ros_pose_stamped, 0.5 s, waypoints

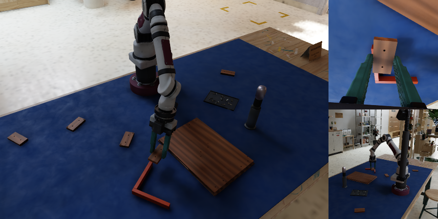R 453 -217 73, 11 -24 -97, 90 44 -1, 36. Camera 923 -510 741, -63 42 -65, 55 83 1
pose: {position: {x: 0.4533, y: -0.2173, z: 0.0735}, orientation: {x: 0.524, y: 0.841, z: -0.075, w: 0.109}}
gripper: {position: 0.0356}

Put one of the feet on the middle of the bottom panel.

pose: {position: {x: 0.4868, y: -0.0939, z: 0.0569}, orientation: {x: 0.640, y: 0.757, z: -0.084, w: 0.098}}
gripper: {position: 0.0002}
